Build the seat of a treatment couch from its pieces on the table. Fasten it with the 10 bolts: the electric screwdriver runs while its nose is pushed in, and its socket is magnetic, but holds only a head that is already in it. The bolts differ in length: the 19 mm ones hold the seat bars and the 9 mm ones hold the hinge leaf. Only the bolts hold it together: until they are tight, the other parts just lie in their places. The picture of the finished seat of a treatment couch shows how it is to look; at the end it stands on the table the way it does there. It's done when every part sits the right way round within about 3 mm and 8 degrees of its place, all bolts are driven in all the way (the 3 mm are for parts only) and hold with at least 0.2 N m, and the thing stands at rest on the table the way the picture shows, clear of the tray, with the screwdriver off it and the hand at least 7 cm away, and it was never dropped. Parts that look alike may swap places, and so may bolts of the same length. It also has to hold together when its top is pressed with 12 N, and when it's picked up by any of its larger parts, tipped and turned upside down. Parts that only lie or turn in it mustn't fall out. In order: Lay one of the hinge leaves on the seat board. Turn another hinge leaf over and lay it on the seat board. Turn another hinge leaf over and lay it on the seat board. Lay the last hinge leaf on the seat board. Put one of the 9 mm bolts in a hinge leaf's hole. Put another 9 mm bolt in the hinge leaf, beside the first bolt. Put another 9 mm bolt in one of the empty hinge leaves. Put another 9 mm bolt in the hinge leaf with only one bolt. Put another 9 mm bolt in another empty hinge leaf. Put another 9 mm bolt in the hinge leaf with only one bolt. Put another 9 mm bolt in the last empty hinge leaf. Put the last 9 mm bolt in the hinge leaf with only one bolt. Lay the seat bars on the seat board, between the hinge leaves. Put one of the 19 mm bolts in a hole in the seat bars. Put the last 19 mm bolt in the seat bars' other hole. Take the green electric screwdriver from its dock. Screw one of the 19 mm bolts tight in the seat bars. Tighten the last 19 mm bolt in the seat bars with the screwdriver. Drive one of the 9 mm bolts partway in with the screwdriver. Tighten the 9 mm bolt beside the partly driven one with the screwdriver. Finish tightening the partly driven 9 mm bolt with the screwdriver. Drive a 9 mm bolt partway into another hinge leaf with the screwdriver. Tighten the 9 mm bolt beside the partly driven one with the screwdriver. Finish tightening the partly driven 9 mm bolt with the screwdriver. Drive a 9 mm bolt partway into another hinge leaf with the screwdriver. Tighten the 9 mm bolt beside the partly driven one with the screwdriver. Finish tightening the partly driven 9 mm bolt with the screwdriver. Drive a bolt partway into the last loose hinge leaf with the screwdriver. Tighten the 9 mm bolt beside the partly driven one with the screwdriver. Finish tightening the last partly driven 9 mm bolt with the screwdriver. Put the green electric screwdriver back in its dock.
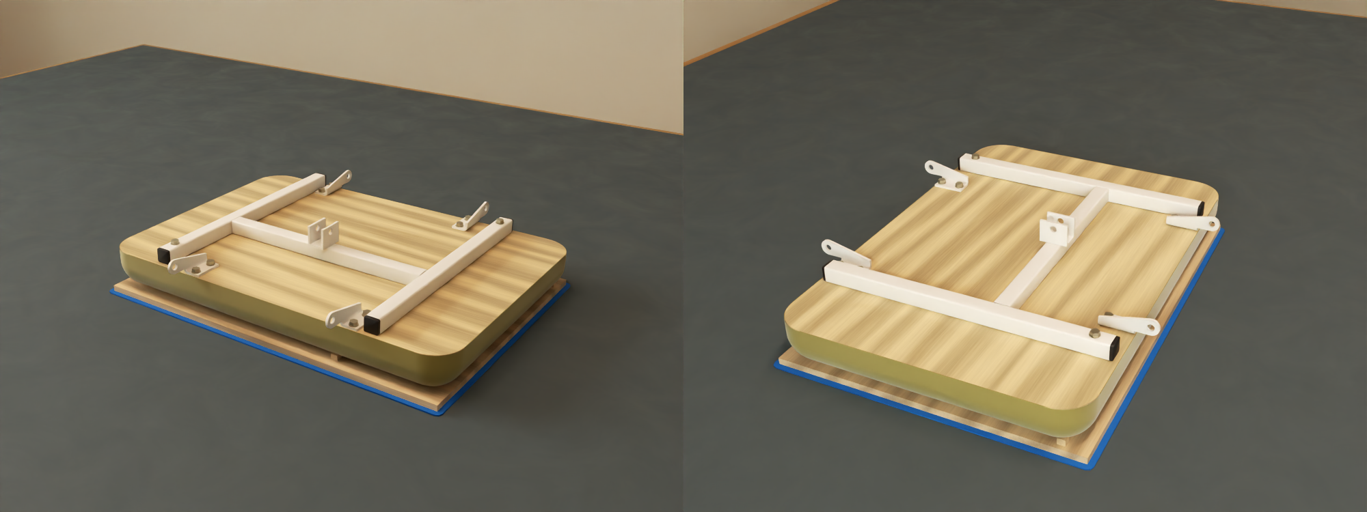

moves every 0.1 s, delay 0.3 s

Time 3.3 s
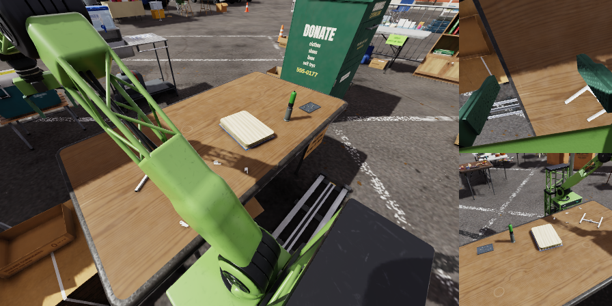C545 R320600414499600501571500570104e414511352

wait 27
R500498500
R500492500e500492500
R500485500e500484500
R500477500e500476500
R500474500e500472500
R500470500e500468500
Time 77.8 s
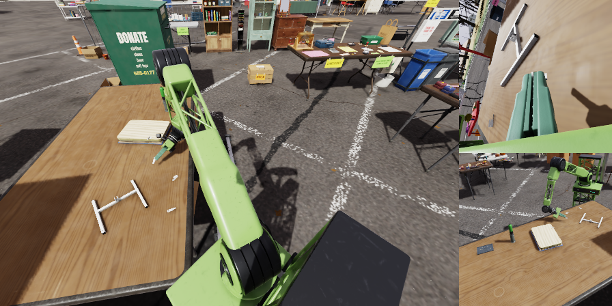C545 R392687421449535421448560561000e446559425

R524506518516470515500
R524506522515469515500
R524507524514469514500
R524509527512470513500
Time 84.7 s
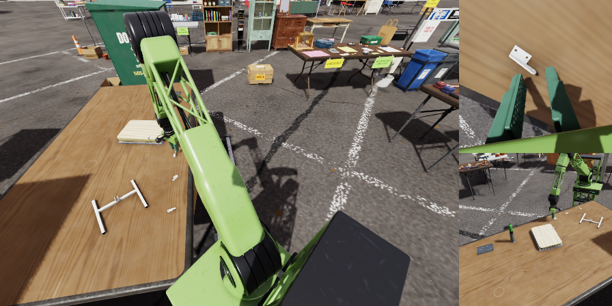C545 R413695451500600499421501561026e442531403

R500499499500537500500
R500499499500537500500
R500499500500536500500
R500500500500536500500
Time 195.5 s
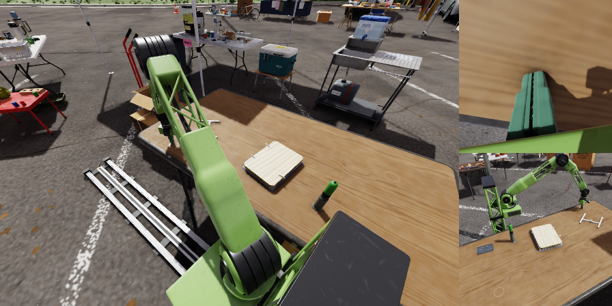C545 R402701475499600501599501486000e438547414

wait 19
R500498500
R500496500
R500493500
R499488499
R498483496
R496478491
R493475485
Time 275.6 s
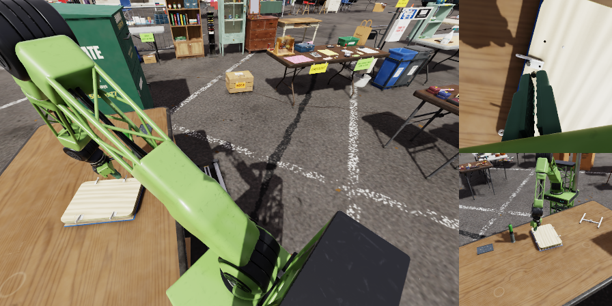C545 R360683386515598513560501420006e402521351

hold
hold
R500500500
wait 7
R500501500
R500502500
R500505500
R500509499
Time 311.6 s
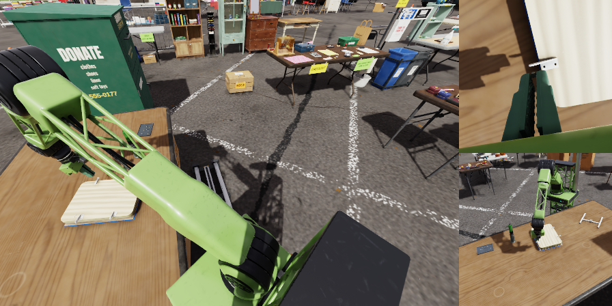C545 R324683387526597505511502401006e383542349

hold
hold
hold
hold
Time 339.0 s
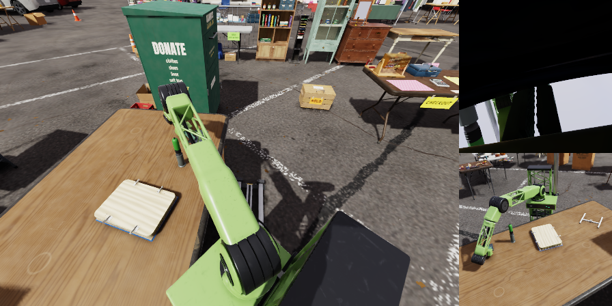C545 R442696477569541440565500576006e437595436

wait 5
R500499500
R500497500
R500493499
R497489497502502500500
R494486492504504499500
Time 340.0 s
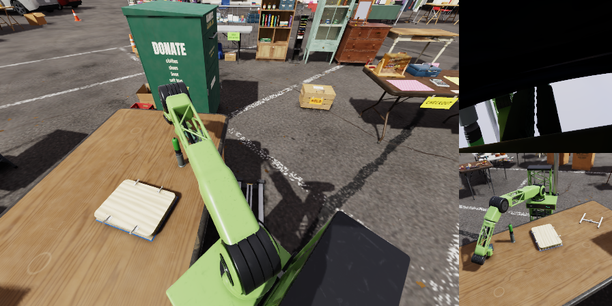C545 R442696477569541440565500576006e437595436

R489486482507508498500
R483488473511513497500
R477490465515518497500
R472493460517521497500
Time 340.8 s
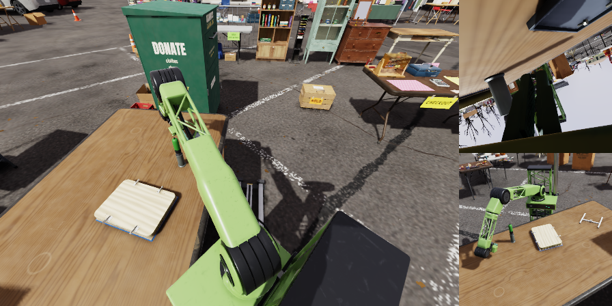C545 R430688459553554435584478550006e436571426

R470496459519523496500
R470497459519523496500
R470497460519523496500
R470496461519523496500
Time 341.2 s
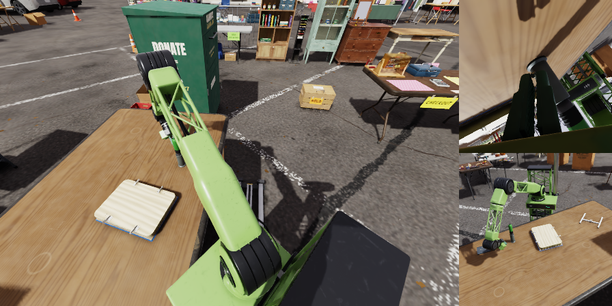C545 R417686440536570438592463513006e433553415

R471495462519522496500
R471495462519522496500
R472495461519522495500
R473495462519522496500
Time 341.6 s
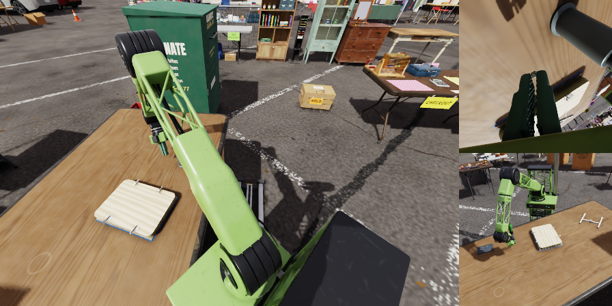C545 R405685423523584450587459471006e429537399

R474495464518521496500
R475495466517520496500
R477496468516518496500
R480496470515517496500
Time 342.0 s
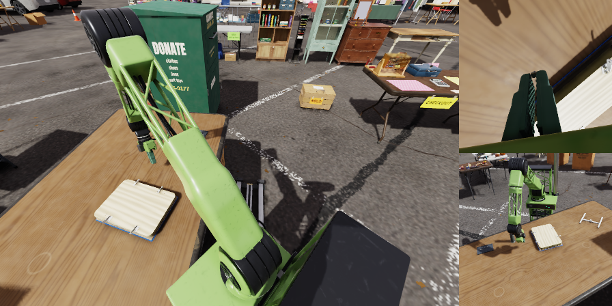C545 R394683408516593467571466439006e425526386

R482497472514516497500
R483499474513515497500
R484501476512514497500
R486504479511512497500
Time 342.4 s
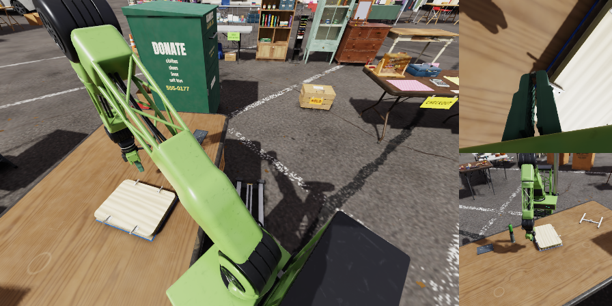C545 R384682394515598486549481415006e417519368

R489505484508509498500
R493505488506507499500
R496504493503505499500
hold
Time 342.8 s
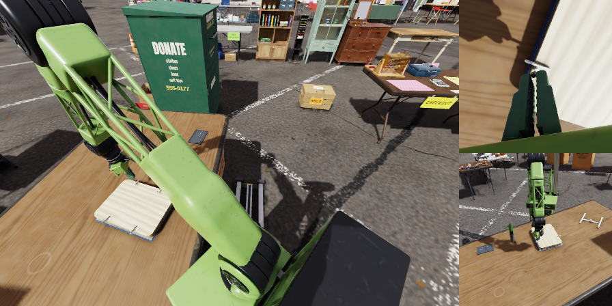C545 R377682383518598502529497404006e409517354

hold
R500500500501500500500
hold
R500500500500500500500
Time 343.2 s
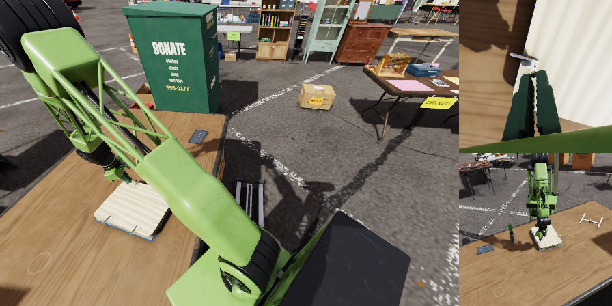C545 R375684380519598505523500403006e407518352

hold
hold
hold
hold
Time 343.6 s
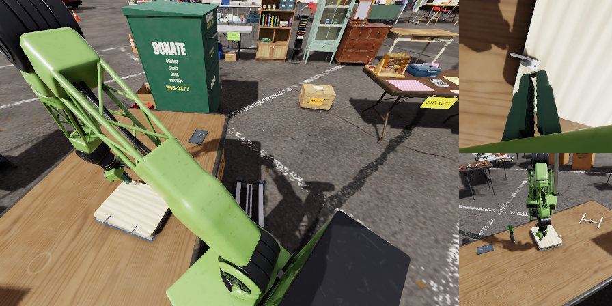C545 R375684380519598506523501403006e407518352

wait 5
R500501500
R500502500
R500506500
R501510499
R500511499
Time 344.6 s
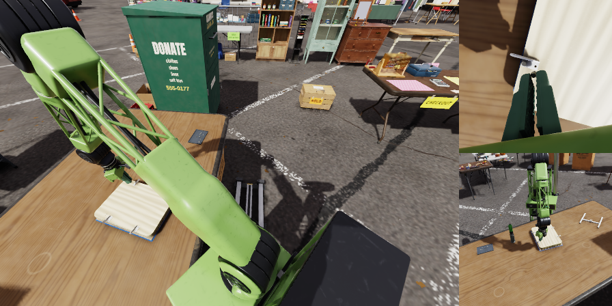C545 R375684380519598506523501403006e406518352

R500510500
R500508500
R500506500
R500504500
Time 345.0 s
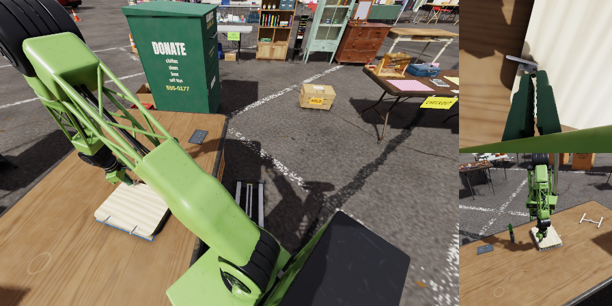C545 R375688380519598506523501403006e405520353

R500503500
R500502500
hold
hold
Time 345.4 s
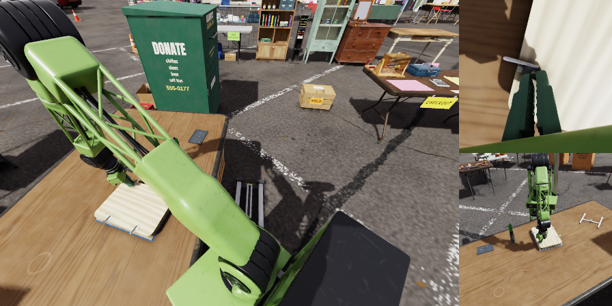C545 R375690380519598505523501403006e403522354

hold
hold
hold
hold
hold
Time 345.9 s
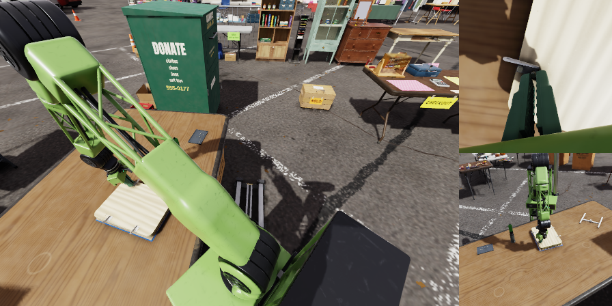C545 R375690380519598506523501403006e403522354

hold
hold
R500500500
R500499500
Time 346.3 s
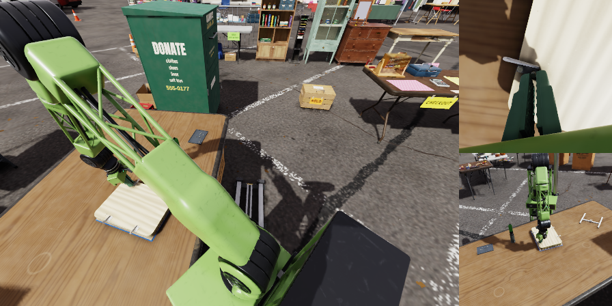C545 R375690380519598506523501403006e403522354

hold
hold
R500501501
hold
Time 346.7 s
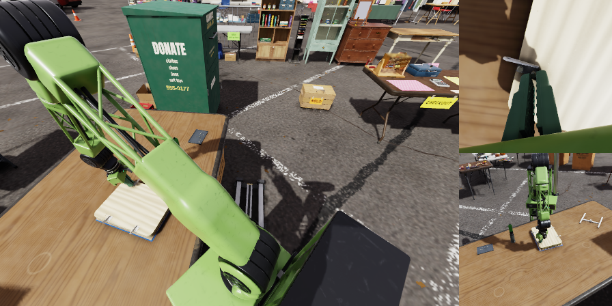C545 R375690380519598506523501403006e403522354

R499502500
hold
R500501500
hold
hold
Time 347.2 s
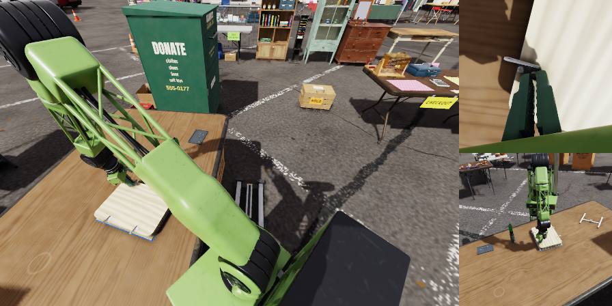C545 R375691380519598506523501403006e403523354

hold
hold
hold
R500501500
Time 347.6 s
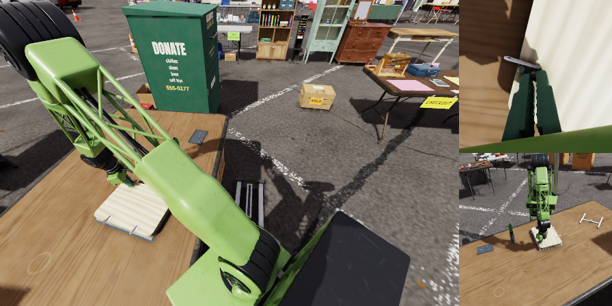C545 R375691380519598505523501403006e403523354

R500502500
R500503500
R500503500
hold
hold
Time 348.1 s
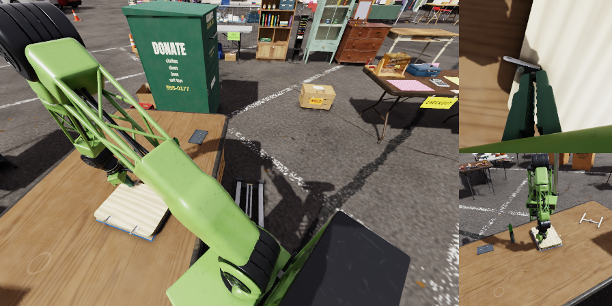C545 R375691380519598505523501403006e403523354

hold
hold
hold
hold
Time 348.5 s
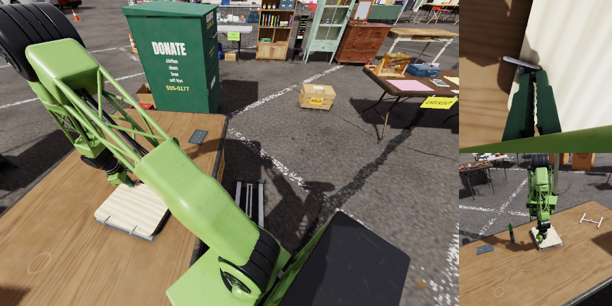C545 R375692380520598506523501403006e402523354

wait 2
R500500500
R500499500
hold
R501499500
R501500501
R500501501
R500502500
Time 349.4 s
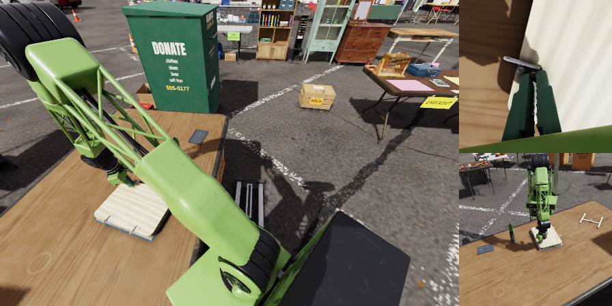C545 R375691380519598505523501403006e403523354

R500502500
R500502500
hold
hold
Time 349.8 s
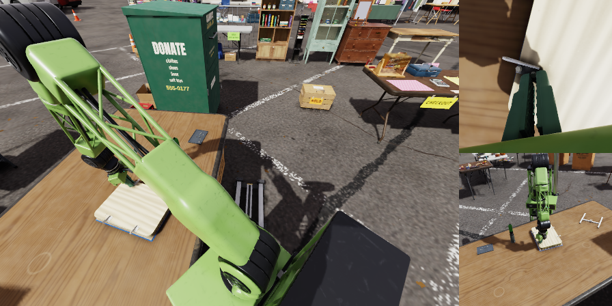C545 R375692380519598506523501403006e402523355

hold
hold
hold
R500501500500500500514
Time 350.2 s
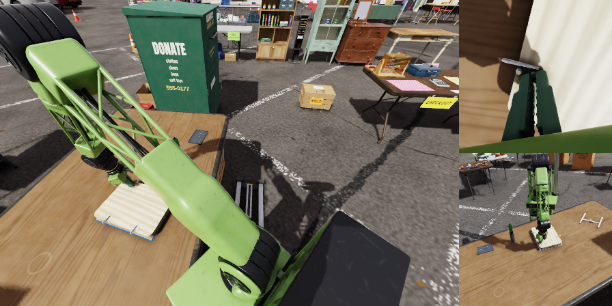C545 R375692380519598506523501403006e402523355

R500501500500500500504
hold
hold
R501500500
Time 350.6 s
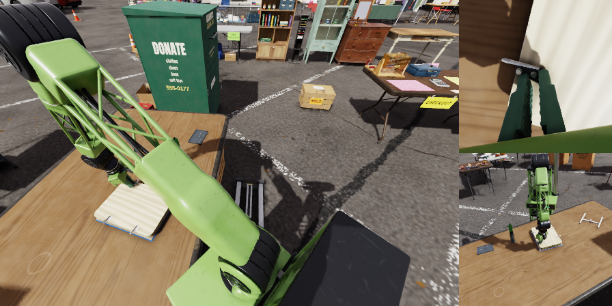C545 R375692380519598505523501403009e402523355

R501498500
R500495500
R500491500
R500489500500500500526
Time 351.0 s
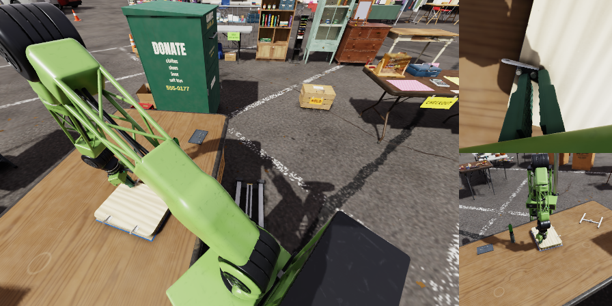C545 R375692380519598505523501403010e402523355

R500488500
R499489500
R500492500
R500495500
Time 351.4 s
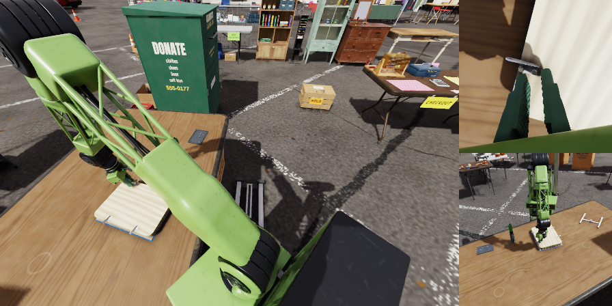C545 R375688380519598506523501403024e404521353

hold
hold
hold
hold
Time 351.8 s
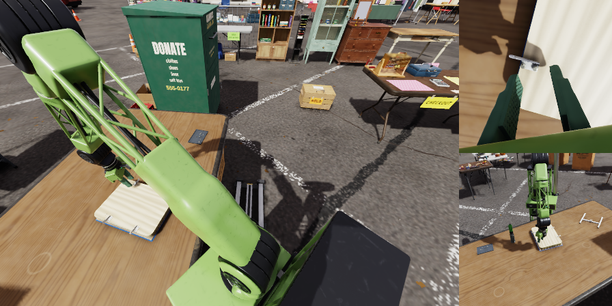C545 R375685380519598506523501403036e406518352

hold
hold
hold
hold
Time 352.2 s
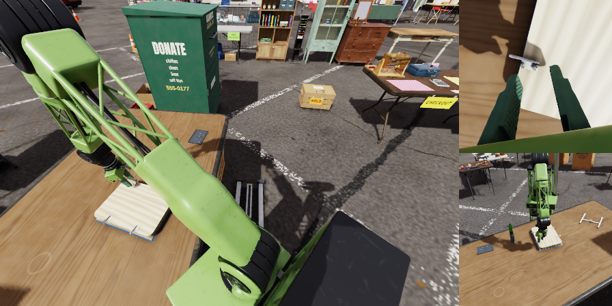C545 R375685380519598505523501403036e406518352

hold
hold
hold
hold
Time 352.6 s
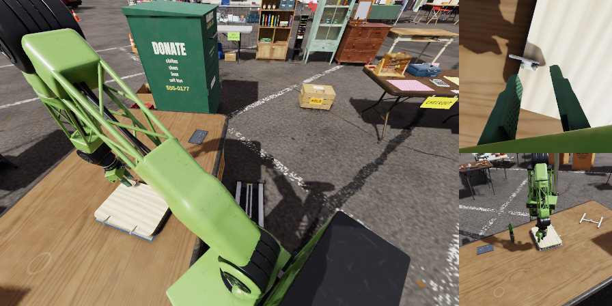C545 R375685380519598505523501403036e406518352

hold
hold
hold
hold
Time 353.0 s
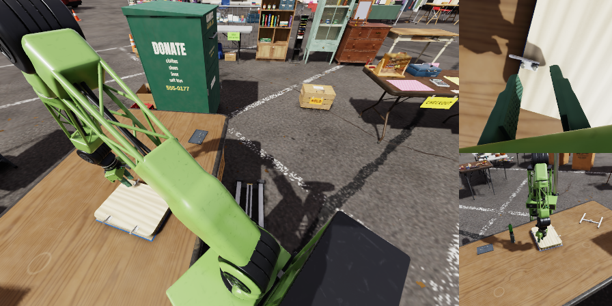C545 R375685380519598505523501403036e406518352

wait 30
R500500501500499500500
R502498503498498501500
R503496505496496502500
R505494509494493503500
R506494512492490503500
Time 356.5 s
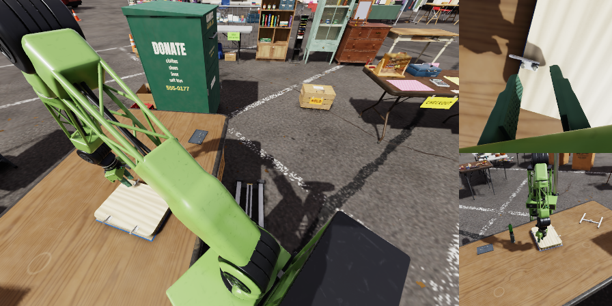C545 R375685381519598505524501403036e407518353

R508494515490488504500
R508496516489487505500
R509499518488486505500
R511501519487485505500
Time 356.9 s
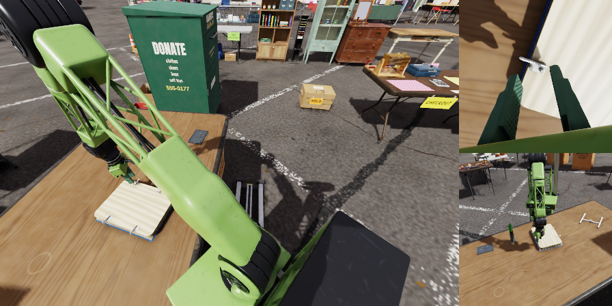C545 R378682385515599497536492407036e413517359

R512503520486483506500
R513503521485482507500
R514504523483480507500
R515504525481479508500
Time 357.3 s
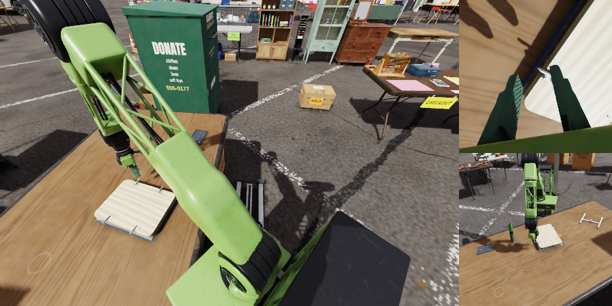C545 R382682392510598482555479419036e419519371

R517505528480477509500
R520505531479475509500
R521504534478473509500
R522504535477473510500
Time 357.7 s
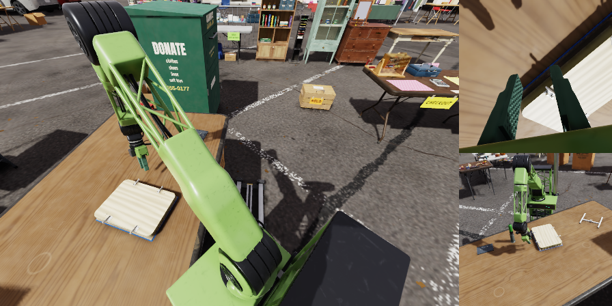C545 R389683403508591460579469447036e424529388

R523504535476473510500
R524504536476472509500
R524504536477472509500
R524504535478473509500
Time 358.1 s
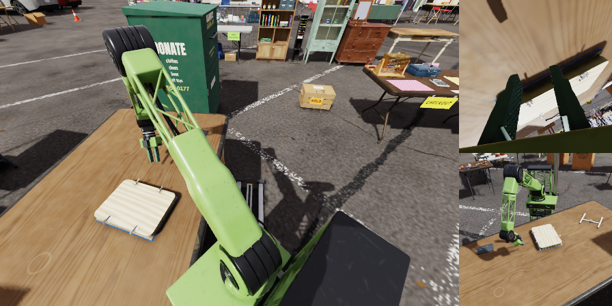C545 R397684416515578439594470486036e427541402

R521503531481477508500
R517503526485482506500
R512502518490487503500
R506502509495492501500
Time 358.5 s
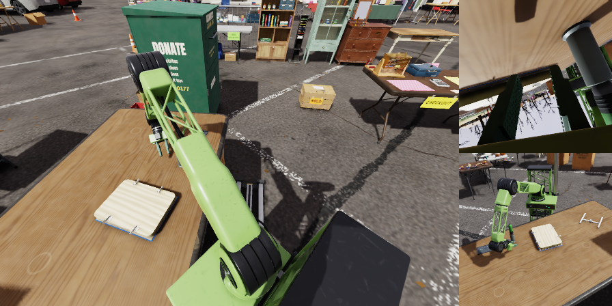C545 R408686433535556425593490536036e427566418

R502501503498496500500
hold
hold
hold
